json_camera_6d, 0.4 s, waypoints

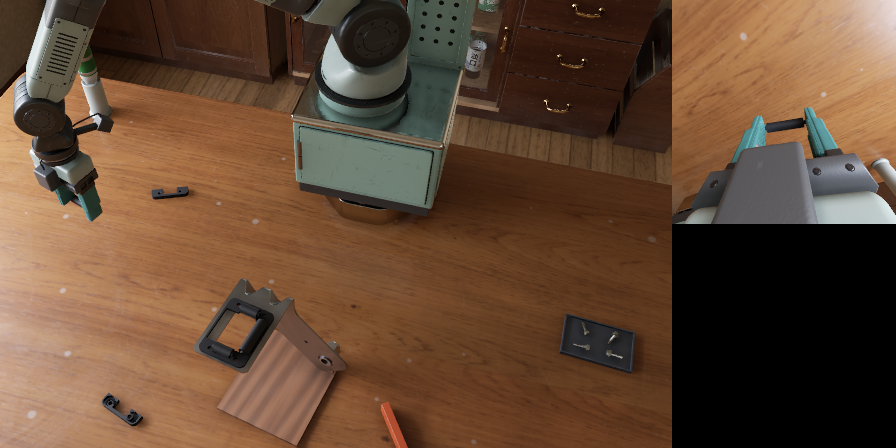R -448 -36 1212, -1 64 77, -84 -42 34, 57. Camera 1002, 1 -64 -77
{"arm": {"position": [-0.448, -0.036, 1.212], "rotation": [-0.545, 0.638, -0.544, -0.838, -0.424, 0.343], "gripper": 0.057}}

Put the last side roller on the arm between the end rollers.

{"arm": {"position": [-0.358, 0.006, 1.118], "rotation": [-0.849, 0.400, -0.346, -0.528, -0.655, 0.540], "gripper": 0.050}}
